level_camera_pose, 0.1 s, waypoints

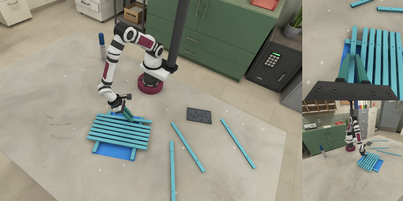R -35 875 619, 52 85 -5, -10 0 -99, 17. Camera 902, 7 75 65, 100 -9 0
R491719405552585495490500401017

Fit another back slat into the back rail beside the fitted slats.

R491719405553585496491501400000
